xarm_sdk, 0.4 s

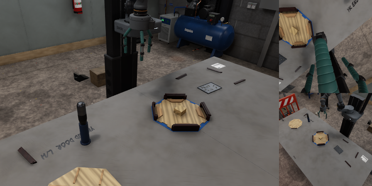R 411 -270 314, -1 0 -100, 0 -100 0, 128. Base. Camera 1186 -954 715, -63 57 -52, 65 76 4
arm.set_servo_cartesian([411.3, -269.7, 314.3, -180.0, 0.3, 0.2])
arm.set_gripper_position(850)
base.move(0.0, 0.0, 0.0)

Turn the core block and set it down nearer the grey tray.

arm.set_servo_cartesian([411.5, -269.8, 273.8, -180.0, 0.3, 0.2])
